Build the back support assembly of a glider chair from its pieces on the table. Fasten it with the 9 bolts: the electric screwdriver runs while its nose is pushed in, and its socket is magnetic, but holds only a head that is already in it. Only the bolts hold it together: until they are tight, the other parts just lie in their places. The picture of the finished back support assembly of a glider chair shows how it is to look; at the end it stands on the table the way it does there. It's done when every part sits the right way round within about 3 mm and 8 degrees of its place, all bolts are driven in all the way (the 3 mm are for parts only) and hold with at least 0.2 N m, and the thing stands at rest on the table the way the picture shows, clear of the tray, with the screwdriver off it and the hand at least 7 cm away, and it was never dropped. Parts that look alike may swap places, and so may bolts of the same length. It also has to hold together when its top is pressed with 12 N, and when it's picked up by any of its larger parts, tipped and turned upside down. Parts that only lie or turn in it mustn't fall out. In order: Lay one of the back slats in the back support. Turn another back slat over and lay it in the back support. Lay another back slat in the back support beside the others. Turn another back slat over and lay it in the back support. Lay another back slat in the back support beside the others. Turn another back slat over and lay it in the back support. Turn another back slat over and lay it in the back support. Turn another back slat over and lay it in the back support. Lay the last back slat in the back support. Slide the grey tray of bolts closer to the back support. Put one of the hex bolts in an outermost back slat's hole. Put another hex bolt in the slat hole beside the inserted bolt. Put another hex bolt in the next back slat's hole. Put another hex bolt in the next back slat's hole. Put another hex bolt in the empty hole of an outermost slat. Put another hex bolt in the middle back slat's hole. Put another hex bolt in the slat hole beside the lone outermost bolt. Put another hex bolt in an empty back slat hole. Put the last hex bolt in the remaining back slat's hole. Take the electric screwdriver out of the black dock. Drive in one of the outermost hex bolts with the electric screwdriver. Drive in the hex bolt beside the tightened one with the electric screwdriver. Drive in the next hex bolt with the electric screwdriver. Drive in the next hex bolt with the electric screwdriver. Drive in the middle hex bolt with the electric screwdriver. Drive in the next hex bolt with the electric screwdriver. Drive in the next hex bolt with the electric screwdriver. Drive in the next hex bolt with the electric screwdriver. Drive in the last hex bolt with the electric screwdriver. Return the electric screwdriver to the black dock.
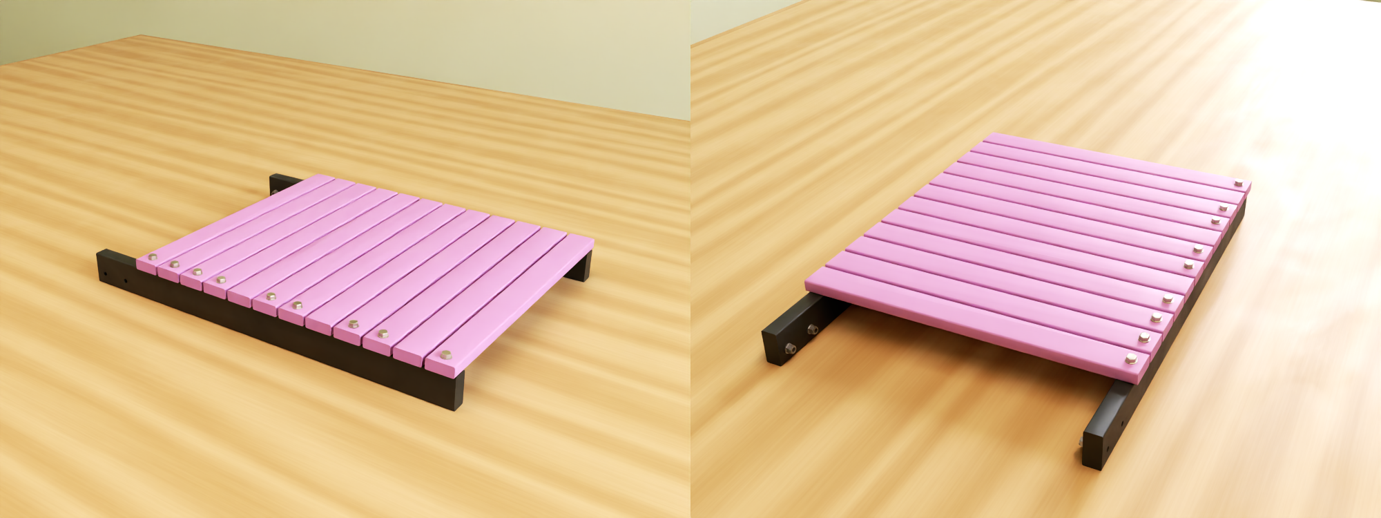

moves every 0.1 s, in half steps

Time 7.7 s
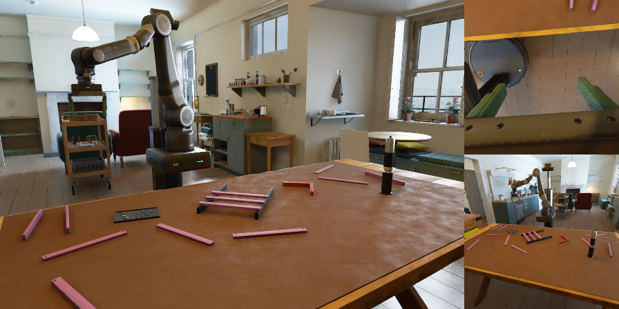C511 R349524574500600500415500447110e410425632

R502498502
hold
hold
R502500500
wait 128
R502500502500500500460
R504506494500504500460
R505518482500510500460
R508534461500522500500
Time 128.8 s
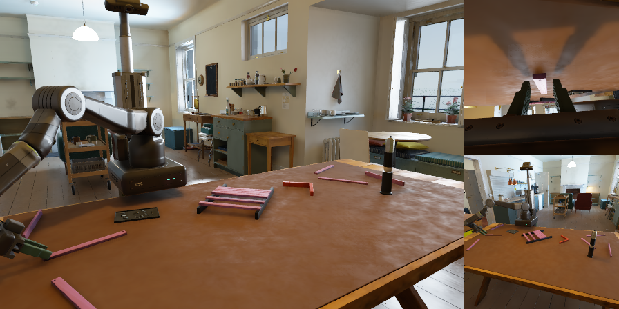C511 R374603440556562555431500572034e376508473

R500512502500502500500
R500510502500502500487
hold
hold
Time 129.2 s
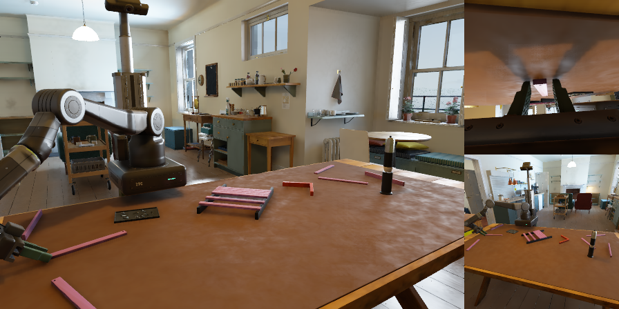C511 R374605440557562554431500573022e376510472

hold
hold
hold
R500500502498500500494
hold
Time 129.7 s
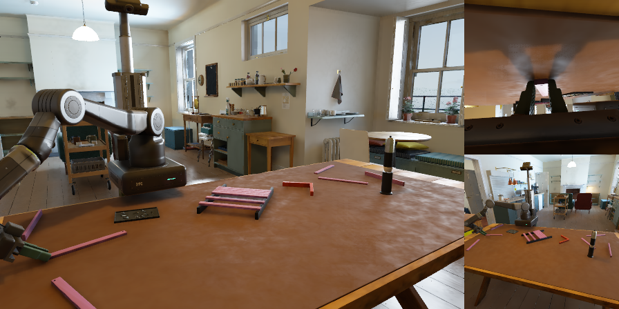C511 R374605440557562554431500573020e376510472

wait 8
R502498502
R502484504
R504466506496500504500
R507448510491500511500
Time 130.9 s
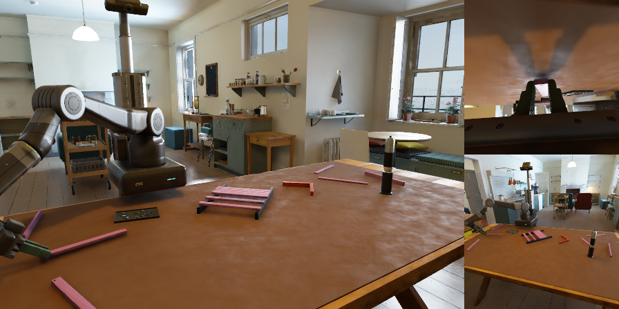C511 R374602441557563553431500573019e376505473

R511436511487500515500
R515430517481502519500
R520428525478504525500
R524424531474506528500
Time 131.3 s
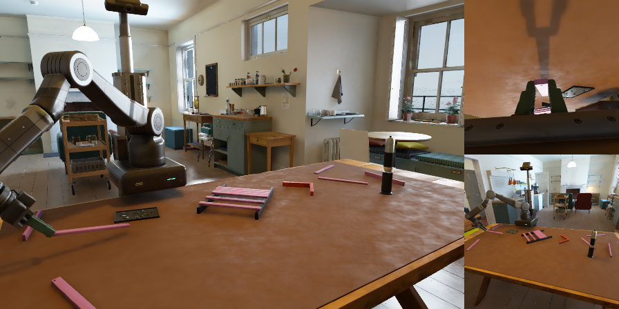C511 R377588444547577543433500574019e382480481

R526424532474508530500
R528426534476512532500
R530426536476514534500
R532428538474516534500
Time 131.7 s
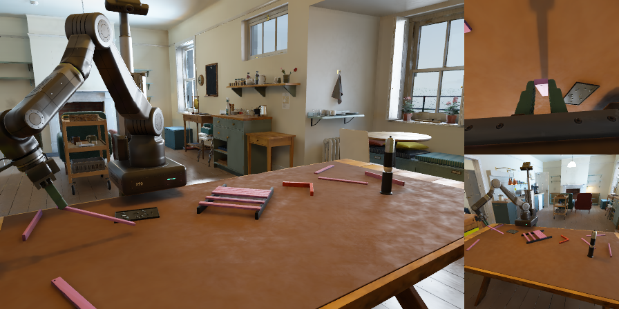C511 R383572451530593523439500579019e393453499

R532432540474518536500
R535438542474518540500
R536444540476518542500
R538450540478520539500
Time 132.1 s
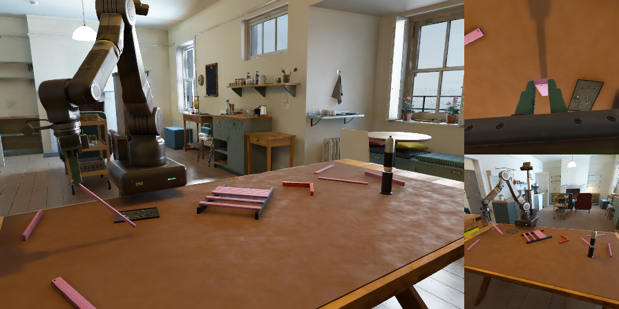C511 R391559459504600502450500587019e406435521

R536456540480520539500
R534462540480520541500
R532470538482518541500
R532478538483518543500
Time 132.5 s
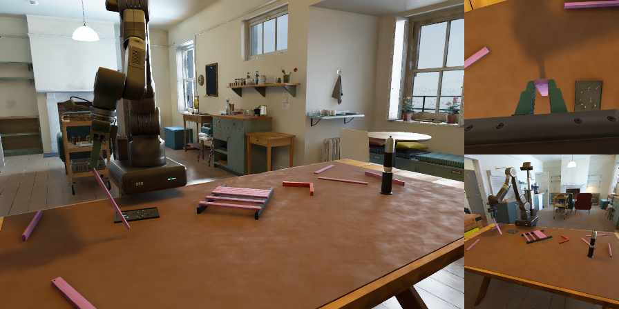C511 R398551467473596489463500593019e415428536

R530484540485516545500
R528490536485514545500
R526498532485512545500
R522514529487510543500
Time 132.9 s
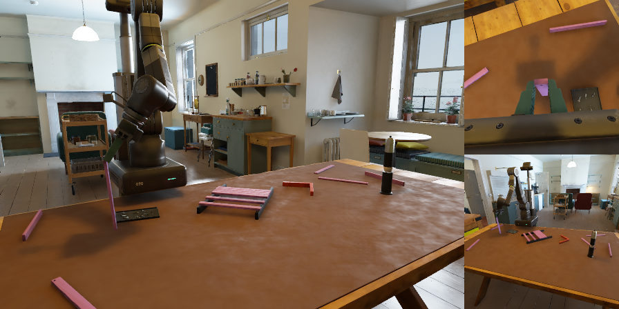C511 R405549475442580483472500596019e425429537

R521528523488506539500
R525532519492504529500
R535532516497502514500
R549528517502502498500
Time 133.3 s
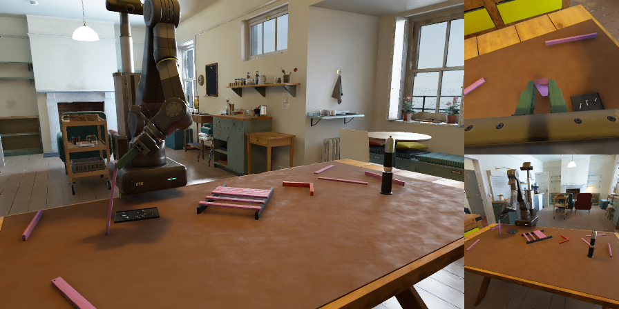C511 R411555479426564481475501597020e439436529

R561532518505500484500
R569544518506500472500
R575556517508500463500
R577570519511502455500
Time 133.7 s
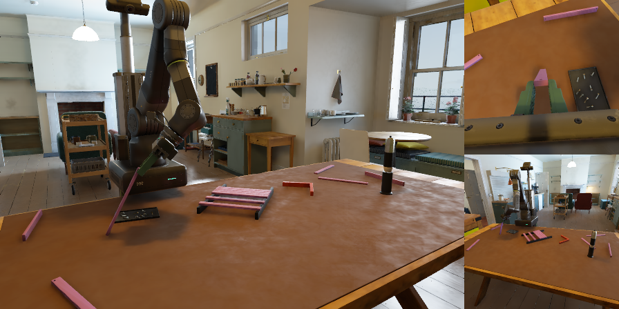C511 R427562483436575483475501597019e445438531

R573580520513500449500
R563586518513500447500
R559584516513500447500
R549586513513500449500
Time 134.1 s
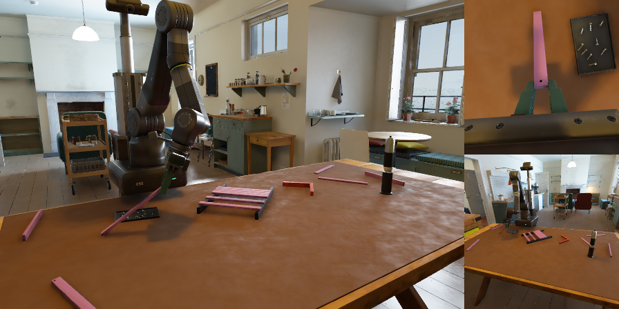C511 R441579487466594491476500597020e448441528

R539584510511500453500
R526574506508500463500
R518562503504500472500
R510548501503500480500
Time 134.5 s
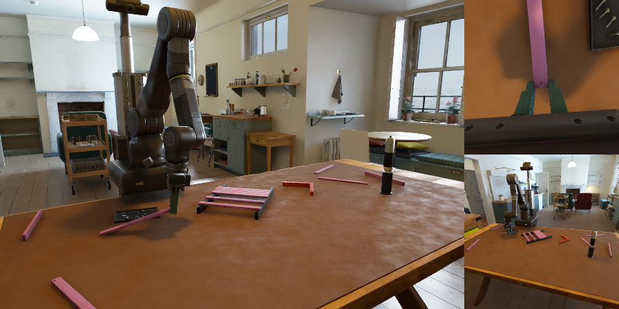C511 R448596488491600497476501597020e451449517

R506538502503500484500
R504534502503500488500
R502530500502500492500
R502524500
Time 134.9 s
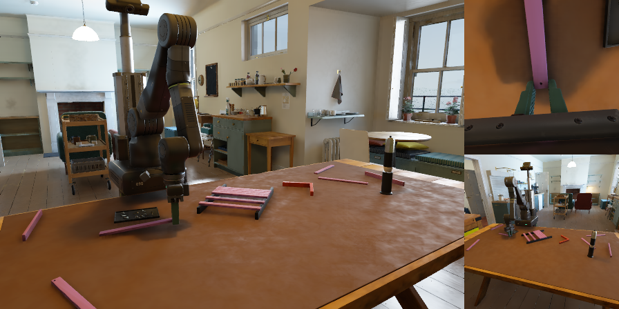C511 R449603488500600499476501597020e453455511

R500520500500500498515
R500510500500500500513
hold
hold
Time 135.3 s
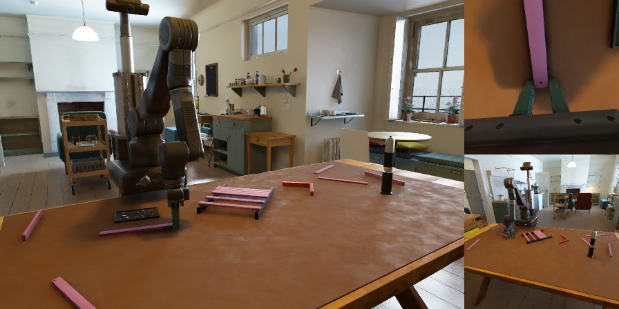C511 R449606488500600499476501597034e454457509

hold
hold
hold
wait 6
R494490502500500496500
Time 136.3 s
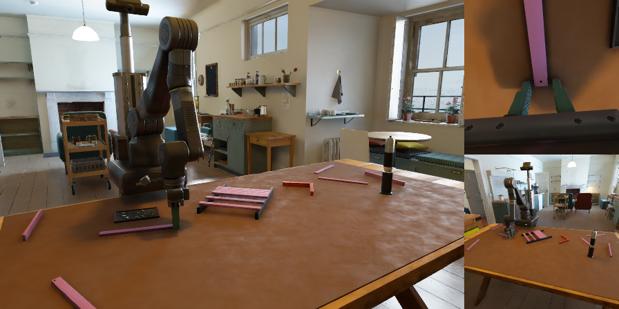C511 R449606488500600499476501597033e454457509

R488478501502500492500
R472472498503500488500
R456476497503500484500
R448482495505500484500
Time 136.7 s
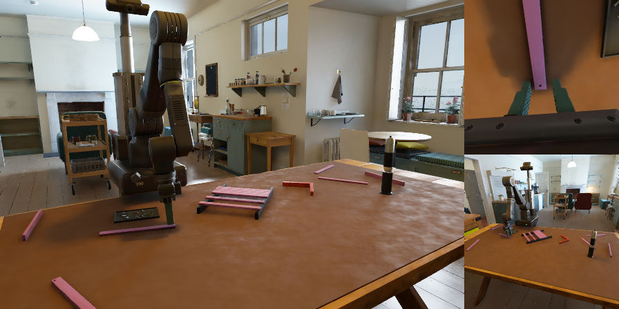C511 R443601488509600501476501597033e444452508

R452488495503500486500
R464494496503500490500
R476494499502500494500
R488496501
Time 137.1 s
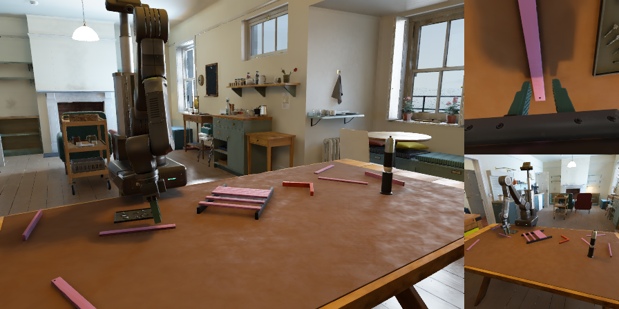C511 R435600487517599503476501597033e433451505

R496498502500500498500
hold
hold
hold
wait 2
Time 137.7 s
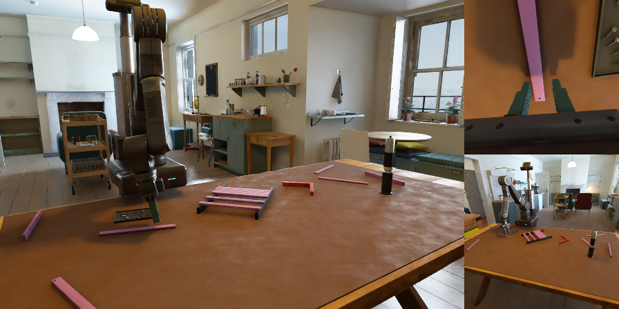C511 R435600487517598503476501597033e433451505

hold
R498498500500500500503
R486500497500500502500
R471504490500500504500
R457508485497500512500
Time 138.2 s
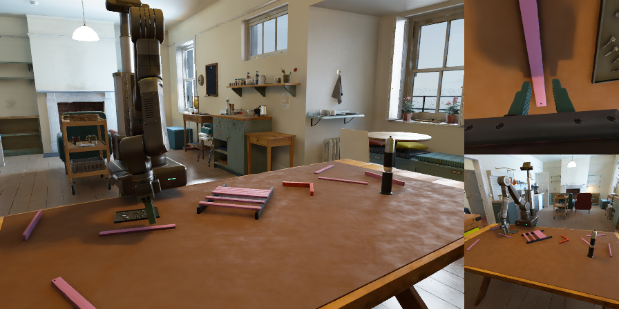C511 R431600485515599503476501597036e431451503

R447510481495500518503
R455510485495500520496
R467512490495500518500
R482514495495500512500
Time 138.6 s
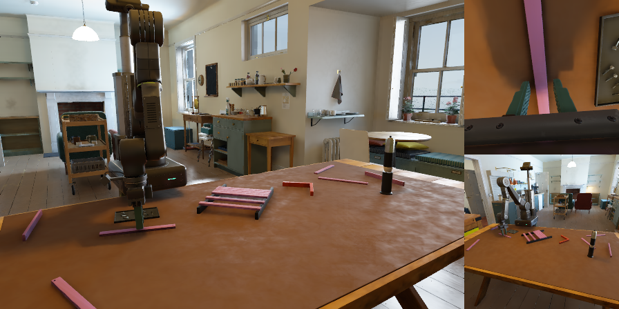C511 R422603482502600500476501597036e431454501

R492514498496500506506
R496514500
R498512502
R498508502
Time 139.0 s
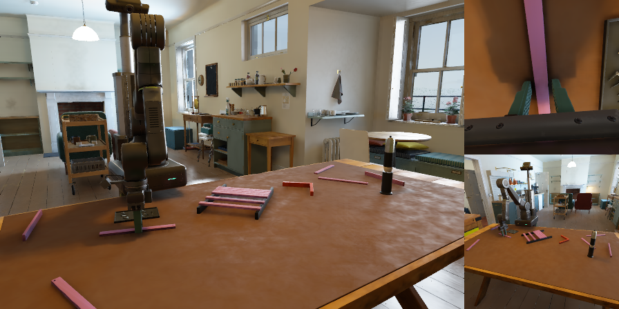C511 R421606481500600499476501597032e433457499

hold
hold
R500498502500500500489
hold
hold
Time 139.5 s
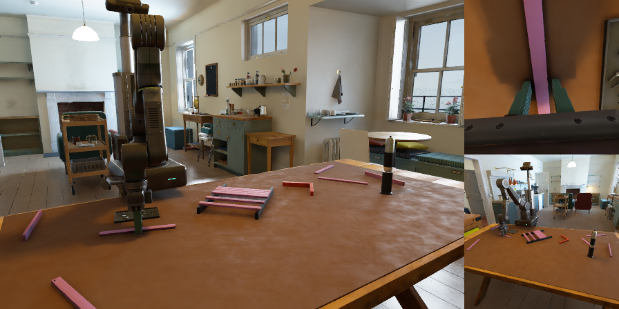C511 R421606481500600499476501597022e433457498

hold
R500498502500500500480
hold
hold
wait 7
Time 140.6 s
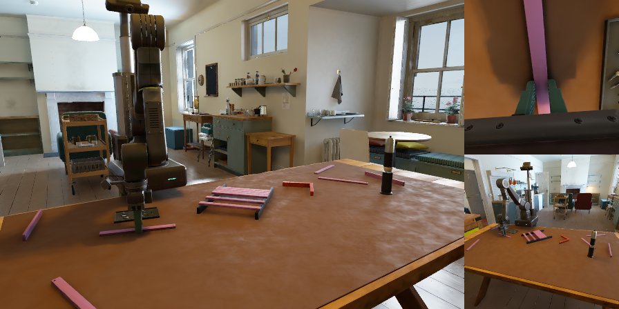C511 R422606481500600499476501597019e433457498

R502494504
R507482512
R516472525500488500500
R531468542500468502500
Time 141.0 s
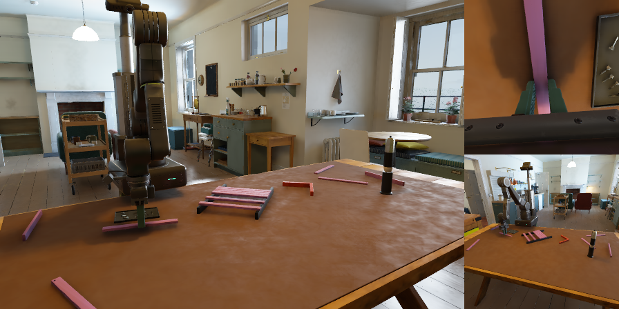C511 R424602485500600499470501595019e434454502

R544472559502450504500
R554472571502438504500
R559476579502432504500
R563480586504432504500
